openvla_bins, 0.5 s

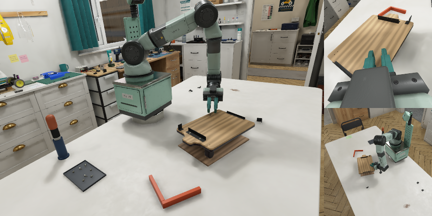R 234 6 916, -21 76 -62, -96 -4 27, 19. Camera 517, -8 -91 -41

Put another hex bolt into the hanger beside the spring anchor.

125 131 136 99 148 149 52
